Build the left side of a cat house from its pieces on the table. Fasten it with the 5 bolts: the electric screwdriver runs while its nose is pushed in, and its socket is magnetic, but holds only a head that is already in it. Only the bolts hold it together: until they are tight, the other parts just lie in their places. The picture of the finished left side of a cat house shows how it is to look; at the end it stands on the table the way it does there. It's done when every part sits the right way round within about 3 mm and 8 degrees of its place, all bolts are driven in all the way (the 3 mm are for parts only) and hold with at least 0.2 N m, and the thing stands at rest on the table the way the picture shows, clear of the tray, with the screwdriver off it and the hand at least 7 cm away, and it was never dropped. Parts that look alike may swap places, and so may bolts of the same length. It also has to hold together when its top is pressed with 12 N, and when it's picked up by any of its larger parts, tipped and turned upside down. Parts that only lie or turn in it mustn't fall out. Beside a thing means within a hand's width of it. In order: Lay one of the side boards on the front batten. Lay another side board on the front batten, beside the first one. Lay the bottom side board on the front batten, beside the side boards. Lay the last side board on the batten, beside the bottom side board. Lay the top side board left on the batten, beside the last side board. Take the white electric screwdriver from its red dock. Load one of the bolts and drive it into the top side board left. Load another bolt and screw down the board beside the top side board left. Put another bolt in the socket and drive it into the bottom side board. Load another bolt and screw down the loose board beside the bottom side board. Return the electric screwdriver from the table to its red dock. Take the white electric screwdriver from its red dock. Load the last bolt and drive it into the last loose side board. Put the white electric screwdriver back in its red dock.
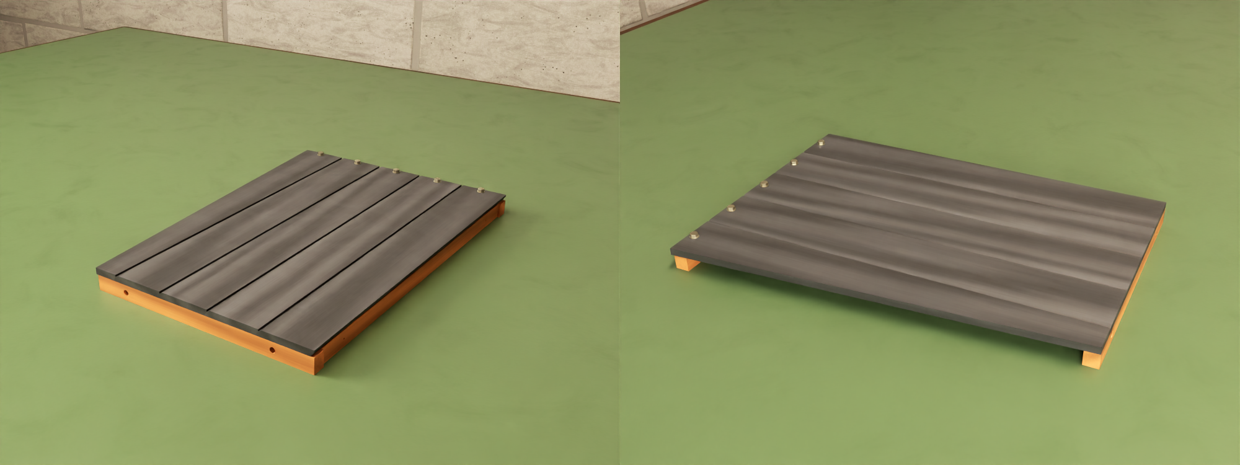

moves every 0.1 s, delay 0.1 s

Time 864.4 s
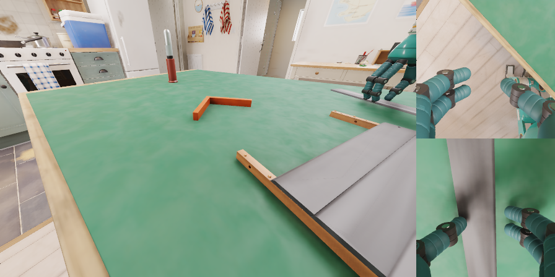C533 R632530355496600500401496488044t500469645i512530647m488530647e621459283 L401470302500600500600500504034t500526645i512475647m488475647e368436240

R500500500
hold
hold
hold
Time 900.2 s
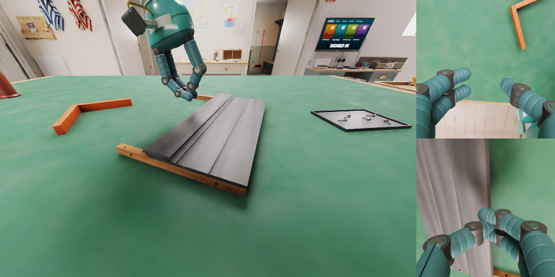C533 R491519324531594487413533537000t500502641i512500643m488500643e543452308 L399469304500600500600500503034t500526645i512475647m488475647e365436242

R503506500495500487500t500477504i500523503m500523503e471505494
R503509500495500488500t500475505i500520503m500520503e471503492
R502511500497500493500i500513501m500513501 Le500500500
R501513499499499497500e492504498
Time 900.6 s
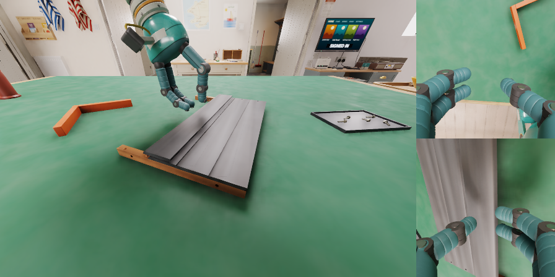C533 R493523323545587481420549535029t500476645i512522646m488523646e533455305 L399470304500600500600500503034t500526645i512475647m488475647e365436242

R503514498m500503500
R503508498
R506505497
R507502498
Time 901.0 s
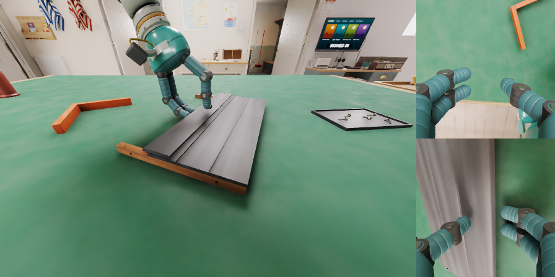C533 R494526322546587481420550534035t500474646i512525646m488525647e534455306 L399469304500600501600500503034t500526645i512475647m488475647e365436243

R506500498
R505499498
R503497499
R501495500
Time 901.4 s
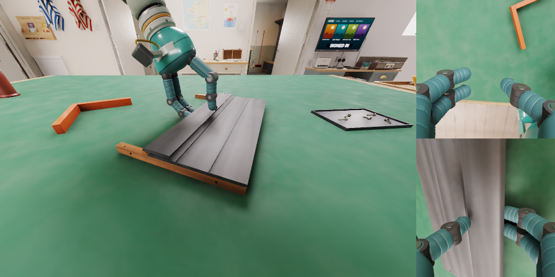C533 R496526322546587481420550534035t500474646i512526646m488526647e536455306 L399469304500600500600500503034t500526645i512475647m488475647e365436243

R498495500
R497496501
R495498502
R494500502
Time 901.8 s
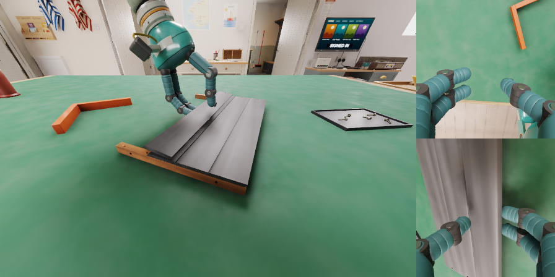C533 R495524322546587481420550534035t500474646i512526646m488526647e535454306 L399469304500600500600500503034t500526645i512475647m488475647e365436243

R494500502
R494500502
R494500502
R494500501
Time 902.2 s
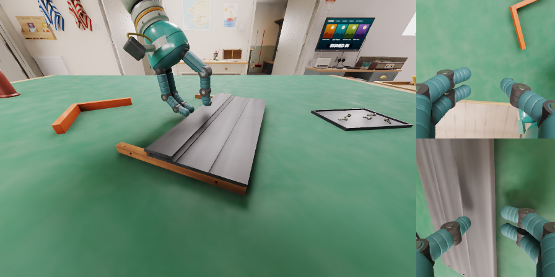C533 R492524323546587481420550534035t500474646i512526646m488526647e532455305 L399469304500600500600500503034t500526645i512475647m488475647e365436243

R494500502
R494500503
R494500502
R495499502
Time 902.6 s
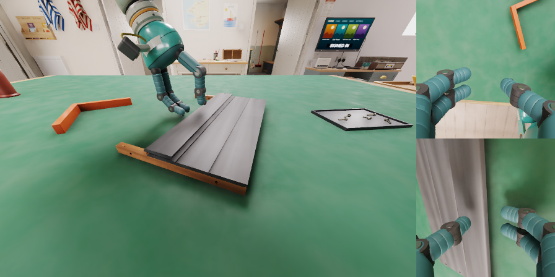C533 R490524324546587481420550534035t500474646i512526646m488526647e529456304 L399469304500600500600500503034t500526645i512475647m488475647e365436243

R495499502500501501500
R496498501501500502500
R497497501501500502500
R498496501501500502500
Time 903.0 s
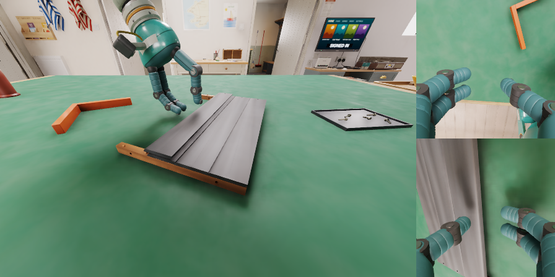C533 R488523325544588482419548535035t500474646i512526646m488526647e528456304 L399469304500600500600500503034t500526645i512475647m488475647e365436243

hold
hold
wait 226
Rt500498500i500501500m500501500
R505500499502500504500t500490500i500510500m500510500
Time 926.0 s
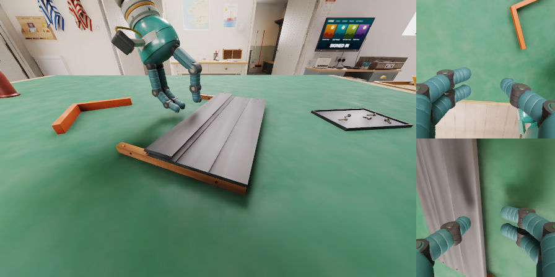C533 R488523325543588482419547535035t500474646i512526646m488526647e529455304 L399469304500600500600500503034t500526645i512475647m488475647e365436243

R511499496504500508500t500489500i500511500m500511500e533486510
R517498495505500511500
R518497494505500513500t500499500i500501500m500501500
R516500495504500512500t500499500i500501500m500501500
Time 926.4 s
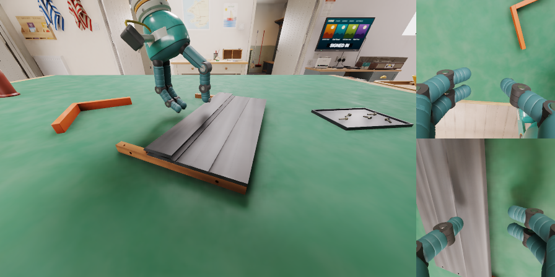C533 R493523323532594488413534536055t500463646i512535646m488535647e547450308 L400469303500600500600500504034t500526645i512475647m488475647e366436241

R512505495503500508500
R507509496501501504500
R503510498t500502500i500498500m500498500
R502509499499500499500i500499500m500499500
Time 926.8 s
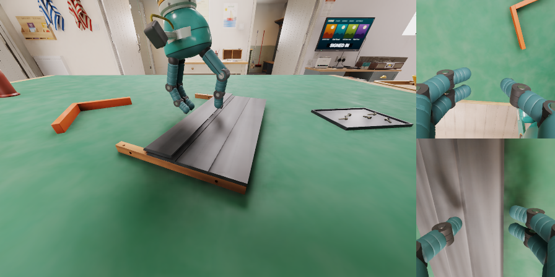C533 R497525321522597492410523538055t500463646i512535646m488535647e555450309 L400469303500600500600500504034t500526645i512475647m488475647e366436241

R502506498498499497500t500507499i500495500m500495500
R501503499498500496500t500513497i500491498m500490498
R499501501499500497500t500518495i500486497m500486497
R497500502t500498501i500500501m500500501
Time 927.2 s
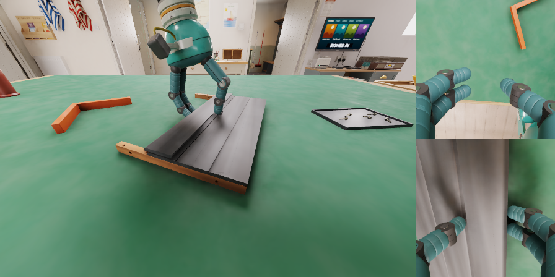C533 R498527320526596489411528537040t500472644i512529646m488529646e553452309 L400469303500600500600500504034t500526645i512475647m488475647e366436241

R495501502
R495501502t500490503i500506502
R495502502500500500500t500496501m500503500
R495502502
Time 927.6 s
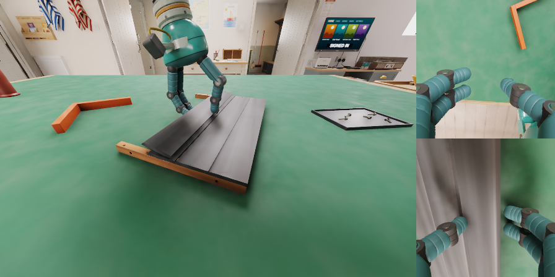C533 R496527321527596489412529537045t500468645i512530647m488530647e550452309 L400469303500600500600500504034t500526645i512475647m488475647e366436241

R495502502
R495502502t500501500
R495502502
R495502502
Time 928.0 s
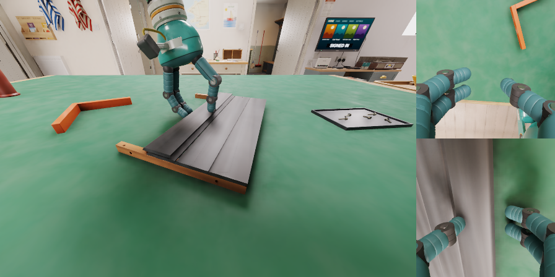C533 R494527322527596489412529537047t500467645i512531647m488531647e548453309 L400469303500600500600500504034t500526645i512475647m488475647e366436241

R495502502
hold
hold
hold
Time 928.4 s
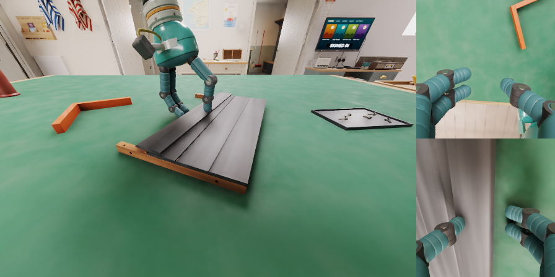C533 R492527323527596489412529537047t500467645i512531647m488531647e546453308 L400469303500600500600500504034t500526645i512475647m488475647e366436241

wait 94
R500501500t500496500i500505500m500505500
R500498500t500495500i500506500m500506500
R502495500501501502500e506492500
R506494499503502506500
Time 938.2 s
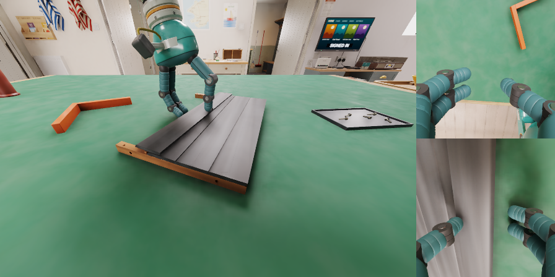C533 R493526323526596490412528538055t500463645i512535647m488536647e547452308 L400469303500600500600500504034t500526645i512475647m488475647e366436241

R509495497504503508500t500500501i500500499m500499500
R509499497503503509500t500501500i500499500m500499500
R507501498503502508500t500501500
R504504499503501506500
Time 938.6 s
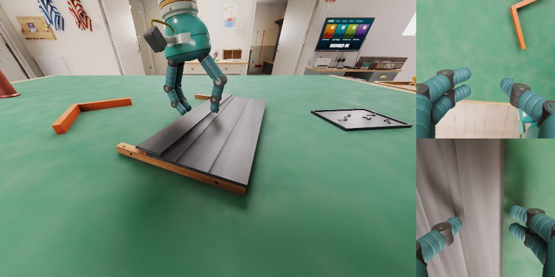C533 R495525322513599494411514543055t500463645i512535647m488536647e558450309 L399469304500600500600500503034t500526645i512475647m488475647e365436243

R501504499502501504500
R500503500
hold
hold
hold
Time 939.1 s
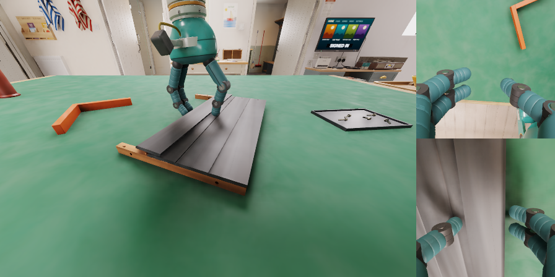C533 R496526322510599496411511544055t500464645i512535647m488536647e561450309 L399469304500600500600500503034t500526645i512475647m488475647e365436243

hold
hold
hold
hold
hold
Rt500499501
hold
hold
Rt500499500
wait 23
Rt500498500
hold
hold
hold
hold
Rt500499500
hold
hold
hold
hold
hold
hold
hold
hold
hold
Rt500498501
hold
hold
hold
hold
hold
hold
hold
hold
hold
hold
hold
hold
Rt500498500
hold
hold
hold
hold
hold
hold
hold
hold
hold
hold
Rt500499500
hold
hold
hold
hold
hold
R500500500500500500500t500501500i500499500m500499500
R500500500499500498500t500503500i500497500m500497500
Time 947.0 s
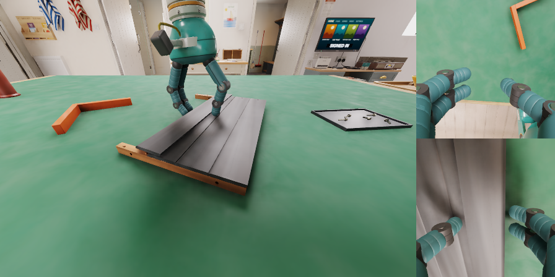C533 R496526322510599496411511544055t500464645i512535647m488536647e560450309 L399469304500600500600500503034t500526645i512475647m488475647e365436243

R500500500498500497500t500503500
Rt500503500i500497500m500497500
R500500501500500499500t500503500i500497500m500497500
R499499501500500499500t500504500
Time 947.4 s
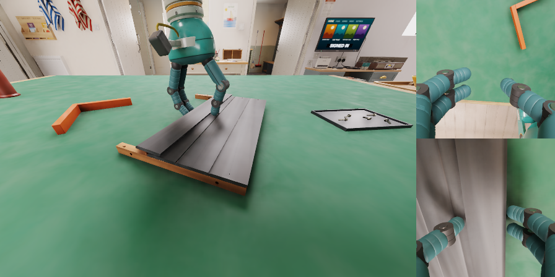C533 R496526322513599494411515544048t500467645i512532647m488532647e559450309 L399469304500600500600500503034t500526645i512475647m488475647e365436243

R499499501499500499500i500497499m500497499
Rt500503499i500497499m500497499
Rt500503500i500497500m500497500
Rt500503500
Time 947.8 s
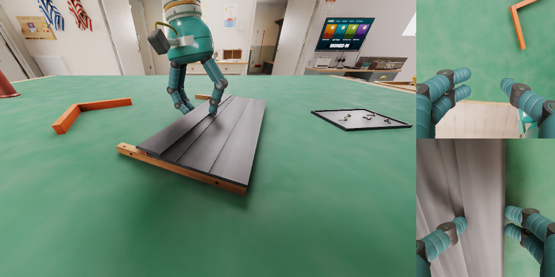C533 R495526322514599493411516543042t500470645i512529646m488530646e558450309 L399469304500600500600500503034t500526645i512475647m488475647e365436243

Ri500498500
Rt500502500i500497500m500497500
Rt500502500
R501503499
R501503499i500499500m500499500
Rt500499500
